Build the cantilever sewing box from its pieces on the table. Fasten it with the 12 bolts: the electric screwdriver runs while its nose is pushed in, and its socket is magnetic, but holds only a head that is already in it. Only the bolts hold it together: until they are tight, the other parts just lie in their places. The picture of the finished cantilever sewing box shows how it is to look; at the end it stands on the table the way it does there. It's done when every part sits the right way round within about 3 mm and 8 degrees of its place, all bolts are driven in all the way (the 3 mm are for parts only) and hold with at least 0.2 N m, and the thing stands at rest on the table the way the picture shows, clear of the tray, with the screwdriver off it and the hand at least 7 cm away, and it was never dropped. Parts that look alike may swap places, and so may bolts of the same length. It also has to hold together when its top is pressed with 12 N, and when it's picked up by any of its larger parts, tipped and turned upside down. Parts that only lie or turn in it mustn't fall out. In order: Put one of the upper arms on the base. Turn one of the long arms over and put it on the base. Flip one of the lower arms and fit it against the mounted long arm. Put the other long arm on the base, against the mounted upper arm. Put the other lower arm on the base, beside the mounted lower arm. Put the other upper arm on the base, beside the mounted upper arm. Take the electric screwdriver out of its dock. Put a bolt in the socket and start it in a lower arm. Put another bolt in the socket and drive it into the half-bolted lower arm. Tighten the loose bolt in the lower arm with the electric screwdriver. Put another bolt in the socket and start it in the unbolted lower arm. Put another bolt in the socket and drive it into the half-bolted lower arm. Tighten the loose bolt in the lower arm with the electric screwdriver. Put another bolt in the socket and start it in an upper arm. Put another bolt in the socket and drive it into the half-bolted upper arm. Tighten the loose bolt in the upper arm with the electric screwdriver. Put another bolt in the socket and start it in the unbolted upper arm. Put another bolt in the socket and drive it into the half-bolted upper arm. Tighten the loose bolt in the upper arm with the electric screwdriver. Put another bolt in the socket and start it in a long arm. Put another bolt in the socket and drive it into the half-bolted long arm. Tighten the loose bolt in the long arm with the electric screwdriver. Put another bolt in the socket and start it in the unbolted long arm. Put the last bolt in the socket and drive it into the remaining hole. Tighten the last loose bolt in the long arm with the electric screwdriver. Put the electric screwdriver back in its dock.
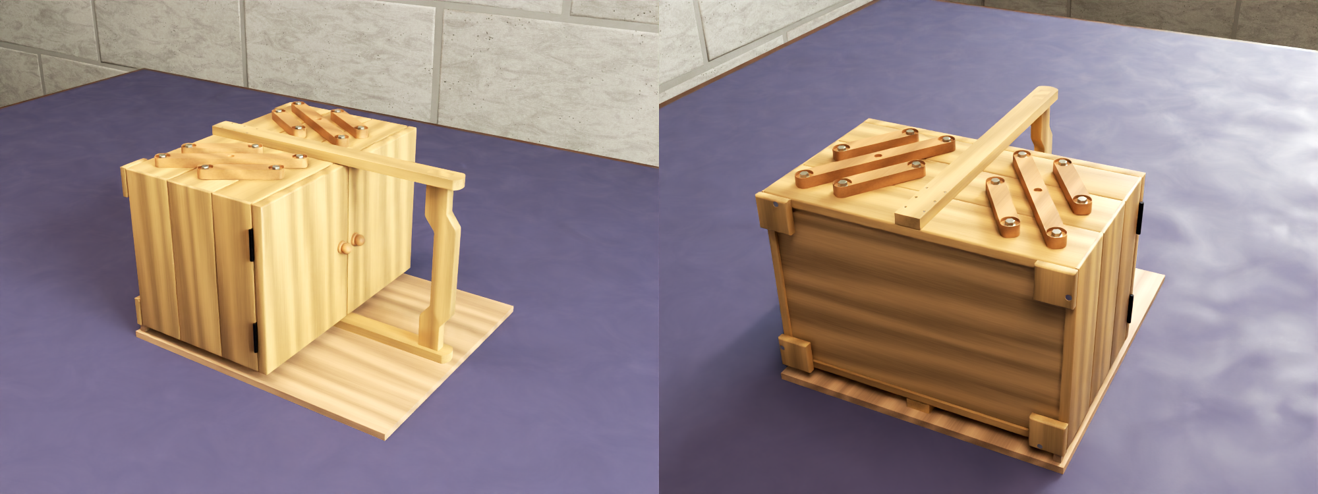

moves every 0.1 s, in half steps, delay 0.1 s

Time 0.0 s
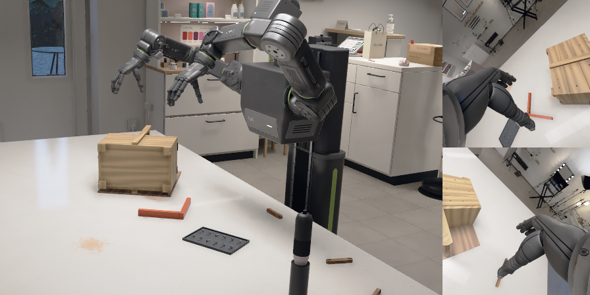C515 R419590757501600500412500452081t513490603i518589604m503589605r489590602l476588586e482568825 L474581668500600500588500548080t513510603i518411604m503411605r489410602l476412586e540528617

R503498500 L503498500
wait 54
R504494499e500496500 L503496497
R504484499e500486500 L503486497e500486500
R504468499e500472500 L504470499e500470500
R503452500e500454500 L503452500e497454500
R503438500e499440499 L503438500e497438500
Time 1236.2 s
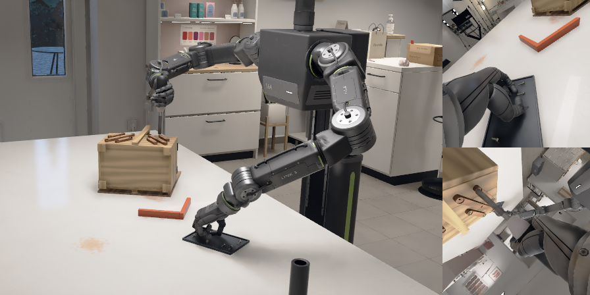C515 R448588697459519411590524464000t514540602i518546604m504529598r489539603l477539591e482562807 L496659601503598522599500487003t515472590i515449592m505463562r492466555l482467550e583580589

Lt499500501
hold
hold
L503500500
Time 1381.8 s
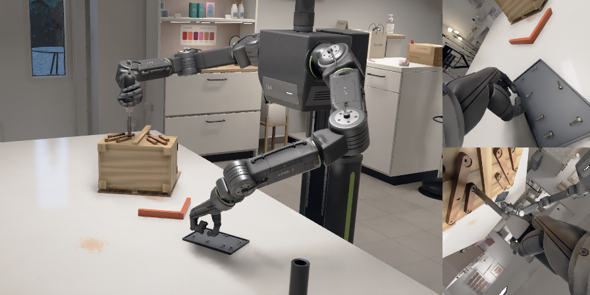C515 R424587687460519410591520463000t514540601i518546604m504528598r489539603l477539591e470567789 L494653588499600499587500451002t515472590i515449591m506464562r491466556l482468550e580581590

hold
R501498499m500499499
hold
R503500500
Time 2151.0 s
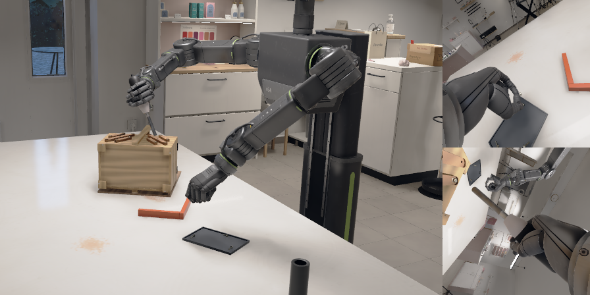C515 R435587674441534426568472433000t513539602i517547604m505528597r489539603l477539591e468559790 L488636604489597520588500548000t515466590i516455591m506462553r492464547l482465543e567545585

R558516437493530460500m501500500
R555524442491530462500
R551532446491532462500
R544540453491534462500m500498499e554658441
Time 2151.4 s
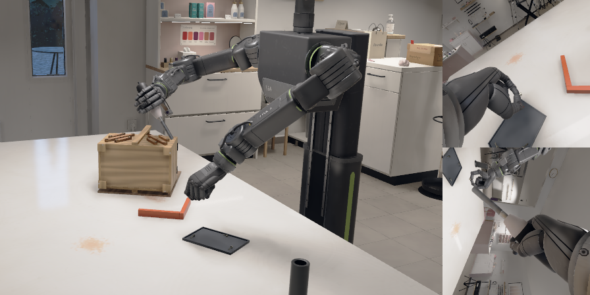C515 R444591664439544435549456424000t513539602i517547604m505528597r489539603l476540591e471579784 L488636605489597520588500548000t515466590i516455591m506462553r492464547l482465543e568545584

R538548459490534460500m500498498
R532558464490534460500t499511496
R529566467491534462500m500499499 L501498501
R528570468491534462500l501498499
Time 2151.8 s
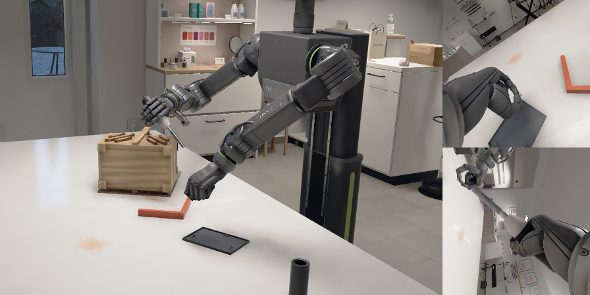C515 R450600657439555443523444420000t514539602i517547604m505527597r489539603l476540591e482601773 L488636605489597520588500548000t515466590i516455591m506462553r492464547l482465543e568546584

R529572470491532462500
R529572470491532462500
R531572468493532460500l501499500
R531572468493534460500
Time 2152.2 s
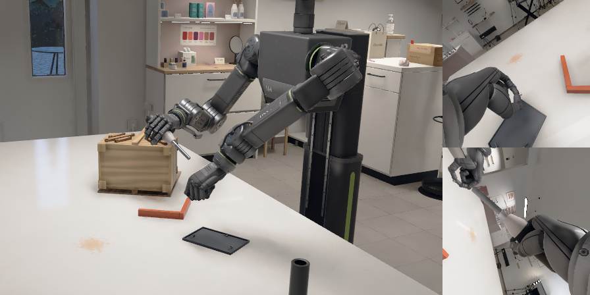C515 R454613652443566451497438421000t514539602i517547604m505527597r489539603l477539591e497616762 L488636605489597520588500548000t515466590i516455591m506462553r492464547l482465543e568546584

R531572468493534460500
R531572468491532462500e602542425
R528574468491532462500e582528433
R526572467491532462500e564516440
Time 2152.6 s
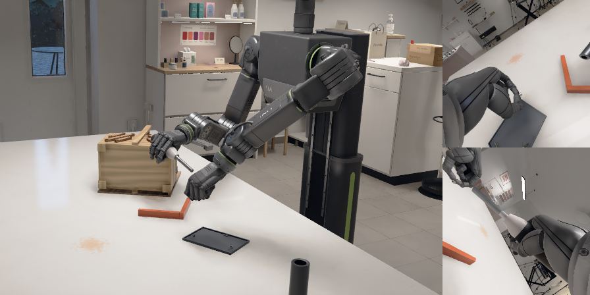C515 R459625647450575457469438427000t514539602i517547604m505527597r489539603l477540591e513624751 L488636605489597520588500548000t515466590i516455591m506462553r492464547l482465543e568546584

R526572467493532463500e547508445
R529566467494528464500e537502449
R529558464494526467500e530500450
R528546465494522473500e518498455
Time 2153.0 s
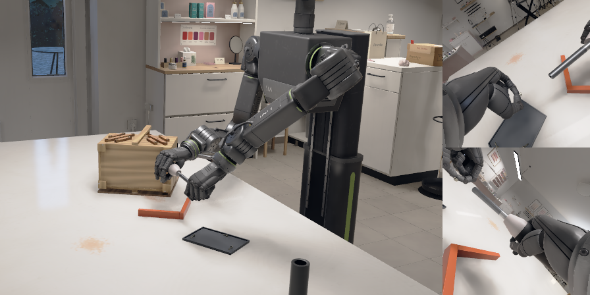C515 R463637641460583462446445437000t514539602i517547604m505527597r489539603l477540591e520625742 L488636605489597520588500548000t515466590i516455591m506462553r492464547l482465543e568546584

R526536467496518479500e508496462
R522524471498512486500e499494470
R519514474499508490500e494494476
R515506481
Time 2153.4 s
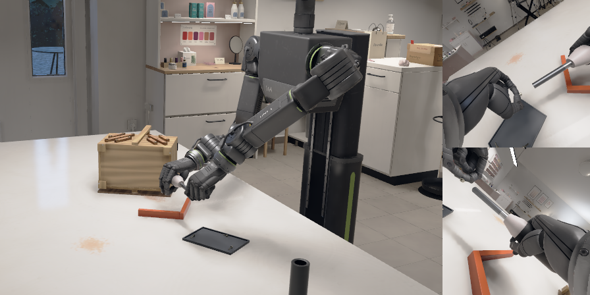C515 R467643636465586463435449443000t514539602i517547604m505527597r489539603l477540591e521624737 L488636605489597520588500548000t515466590i516455591m506462553r492464547l482465543e568546584

R512500486e488496490
Rm499500500
hold
hold
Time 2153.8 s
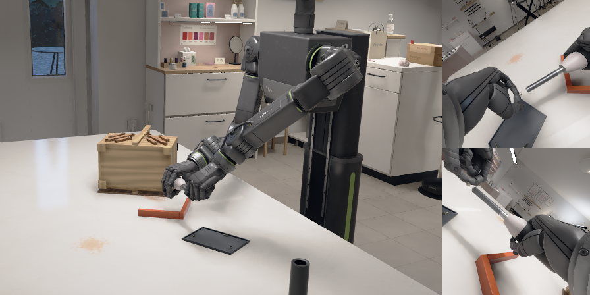C515 R468643634466586463434450444000t514539602i517547604m504528597r489539603l477540591e520624735 L488636605489597520588500548000t515466590i516455591m506462553r492464547l482465543e568546584

Rm500501501
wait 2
Lt501492495i501507495r500500501
Lt502487491i502512491m500500501l500501501
Lt503484489i503515489
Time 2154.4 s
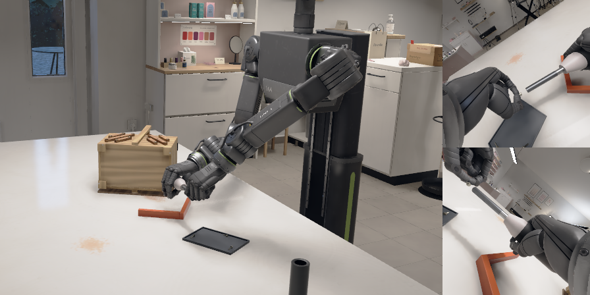C515 R468643634466586463434450444000t514539602i517547604m504529598r489539603l477540591e520624735 L488636605489597520588500548000t514466590i516455591m506462553r492464547l482465543e568546584

hold
Lt503483488i503516488m500500499r500500499l500499499
hold
hold
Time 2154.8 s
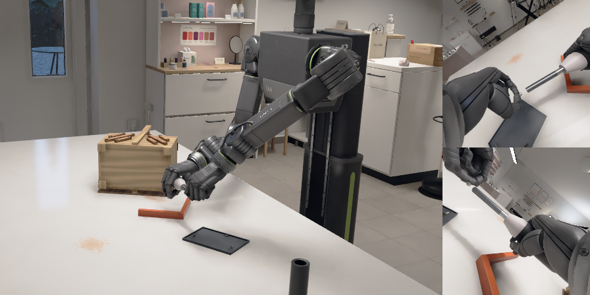C515 R468643634466586463434450444000t514539602i517547604m504529598r489539603l477540591e520624735 L488636605489597520588500548000t515466590i516456591m506462553r492464547l481465543e568546584

Rt498511496
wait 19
Rl501499500
hold
hold
hold
Ri499491497
hold
Rl502498499
Ri500491497
hold
hold
Rt498512495
hold
hold
Rt498511496m500499500l501499500
hold
hold
hold
Lt504483488
hold
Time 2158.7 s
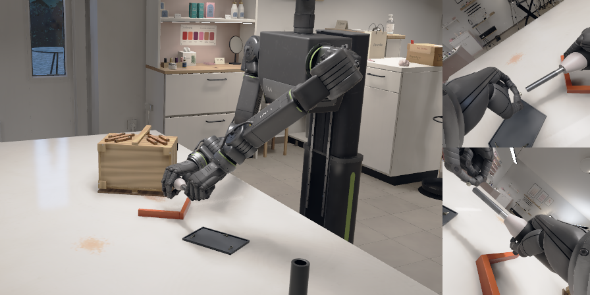C515 R468643634466586463434450444000t513538602i517547604m504528598r489539603l476540592e520624735 L488636605489597520588500548000t515466590i516456591m506462553r492464547l481465542e568546584

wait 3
Ri500492497
Rm501500499
hold
Rm500499499
